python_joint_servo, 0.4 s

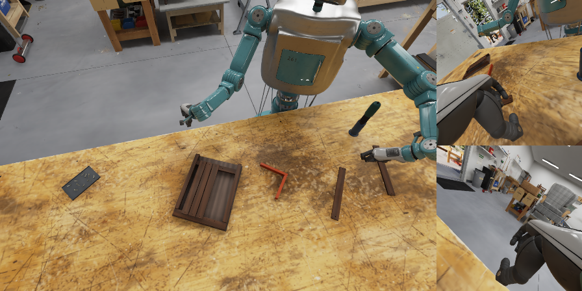R joints 56 9 9 57 -49 -115 111, 525 -486 73, 4 -25 -97, -74 -66 14, 21, tips 16 22 106, 17 72 108, 7 44 74. L joints 73 56 -67 58 116 -85 -81, 505 392 83, -16 -4 -99, -18 98 -1, 23, tips 16 -21 107, 17 -73 108, 7 -43 74. Torso joints 252. Base. Camera 1164 -75 961, -51 -19 -84, -31 95 -3
right.servo_j([0.977, 0.165, 0.164, 1.001, -0.848, -2.014, 1.941])
right.gripper.move(0.021)
right.move_thumb(0.016, 0.022, 0.106)
right.move_index(0.017, 0.072, 0.108)
right.move_middle(0.007, 0.044, 0.074)
left.servo_j([1.271, 0.979, -1.162, 1.012, 2.026, -1.489, -1.418])
left.gripper.move(0.023)
left.move_thumb(0.016, -0.021, 0.107)
left.move_index(0.017, -0.073, 0.108)
left.move_middle(0.007, -0.043, 0.074)
torso.move(0.252)
base.move(0.000, 0.000, 0.000)

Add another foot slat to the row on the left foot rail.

right.servo_j([0.978, 0.166, 0.166, 0.999, -0.847, -2.013, 1.941])
left.servo_j([1.272, 0.980, -1.163, 1.018, 2.025, -1.487, -1.413])
left.move_thumb(0.016, -0.020, 0.107)
left.move_index(0.017, -0.074, 0.108)
base.move(-0.029, 0.060, -0.013)
